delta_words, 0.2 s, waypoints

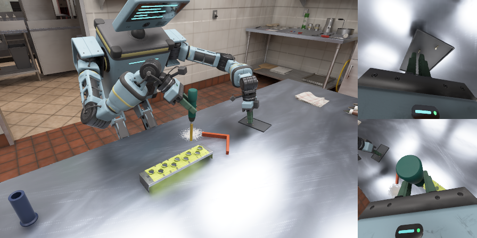R 54 364 722, 73 69 -5, -6 0 -100, 29. L 386 578 999, 18 98 -11, 53 0 85, 8. Base. Camera 601, 0 49 87, 100 0 0

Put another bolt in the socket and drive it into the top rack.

R up 1 near 1 ccw 1 close 29 L down 6 away 2 cw 2 open 1 B500500500
